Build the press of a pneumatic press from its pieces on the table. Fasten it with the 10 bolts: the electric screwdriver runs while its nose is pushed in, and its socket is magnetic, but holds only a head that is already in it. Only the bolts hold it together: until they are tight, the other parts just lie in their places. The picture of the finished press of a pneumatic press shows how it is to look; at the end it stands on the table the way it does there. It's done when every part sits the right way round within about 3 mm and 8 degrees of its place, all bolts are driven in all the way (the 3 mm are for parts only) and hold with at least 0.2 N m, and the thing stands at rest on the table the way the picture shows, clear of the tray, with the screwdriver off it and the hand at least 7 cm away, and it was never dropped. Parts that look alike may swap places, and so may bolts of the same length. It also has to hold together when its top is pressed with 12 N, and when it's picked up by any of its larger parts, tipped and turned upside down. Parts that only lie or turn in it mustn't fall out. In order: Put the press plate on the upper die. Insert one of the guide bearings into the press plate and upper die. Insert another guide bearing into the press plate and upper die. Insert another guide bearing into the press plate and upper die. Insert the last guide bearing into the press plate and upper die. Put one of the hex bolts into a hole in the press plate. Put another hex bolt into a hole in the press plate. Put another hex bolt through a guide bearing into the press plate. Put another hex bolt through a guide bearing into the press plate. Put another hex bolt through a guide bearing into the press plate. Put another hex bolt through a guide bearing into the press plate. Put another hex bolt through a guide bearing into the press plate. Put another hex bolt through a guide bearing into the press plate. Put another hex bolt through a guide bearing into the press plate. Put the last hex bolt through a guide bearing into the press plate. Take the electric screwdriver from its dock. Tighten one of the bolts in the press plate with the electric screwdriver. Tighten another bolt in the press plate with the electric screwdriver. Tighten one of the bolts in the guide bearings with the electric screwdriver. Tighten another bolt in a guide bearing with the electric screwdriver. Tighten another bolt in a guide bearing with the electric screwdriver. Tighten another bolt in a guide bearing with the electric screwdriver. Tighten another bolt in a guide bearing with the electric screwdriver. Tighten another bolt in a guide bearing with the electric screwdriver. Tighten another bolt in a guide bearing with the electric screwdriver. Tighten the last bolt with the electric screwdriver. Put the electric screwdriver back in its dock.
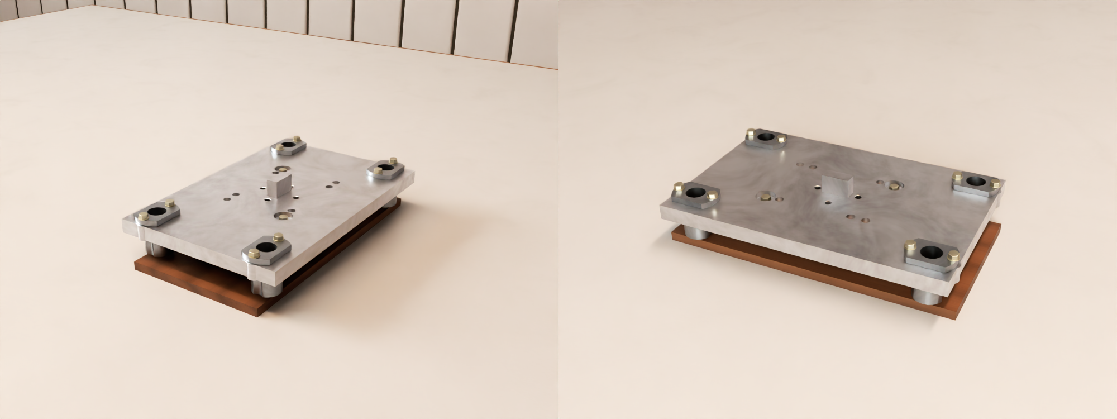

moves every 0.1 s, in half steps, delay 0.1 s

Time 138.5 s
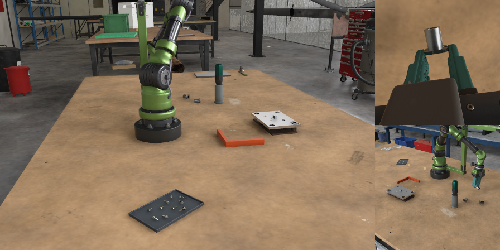C518 R472600651517599500598483491029e495497598

R569490441467484483500
R569494441466484485500e509500494
R569496441464484486500
R571498440464484486500
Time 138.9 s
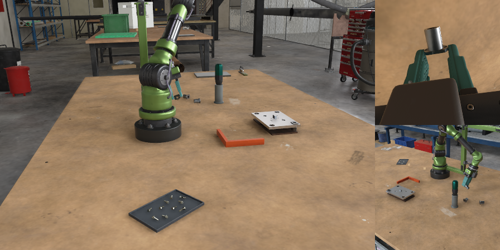C518 R487598639529593479596472509029e496496595

R569496441465484488500
R571496440463484489500
R573496439461486489500
R572498437462486491500
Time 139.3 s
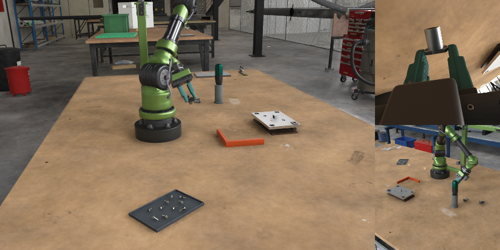C518 R502597625541582459591469529029e497496595

R571498440463486493500
R569498441461488494500
R568498439460488492500
R570500438460490492500
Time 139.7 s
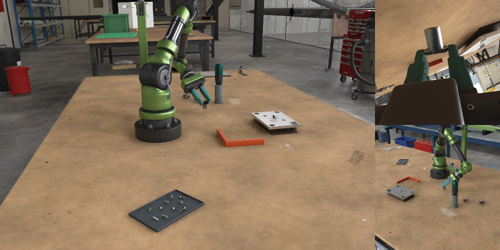C518 R520596610551562440585476547029e499499597

R570500438459492495500
R565500440463492498500e523526515
R558498445467492498500
R551500454471494496500
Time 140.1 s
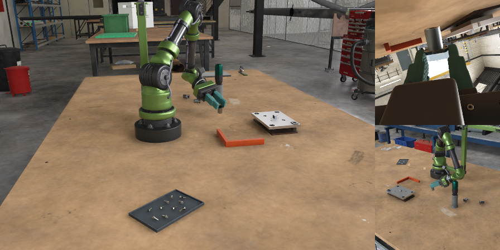C518 R533596599556543430581487557029e503504600

R544504463475496497500
R538506470480498497500
R531506475485500500500
R519508484489500500500
